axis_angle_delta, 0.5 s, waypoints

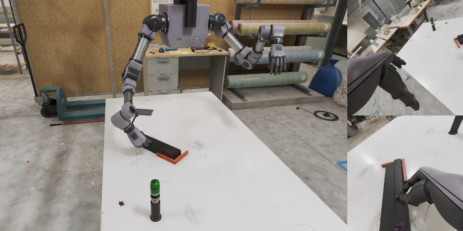R 397 -367 68, -40 60 -69, 91 20 -36, 0, tips 14 41 124, 21 51 126, 5 44 69, -12 41 61, -27 38 55. L 500 331 460, 0 1 -100, -87 50 0, 96, tips 15 12 123, 26 -105 124, 5 -106 125, -16 -106 122, -40 -102 103. Base. Camera 1539 -671 831, -83 33 -45, 36 93 2

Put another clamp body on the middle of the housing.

right position: -0.1 0.1 -0.3; rotation: -0.97 -0.26 0.01 0.1; thumb: 0.1 0.5 -0.2; index: 0.0 -0.5 -0.2; middle: 0.0 0.0 0.0; ring: 0.0 0.0 0.1; little: 0.0 0.0 0.0
left position: 0.0 0.0 0.0
base: 0.0 0.0 0.0
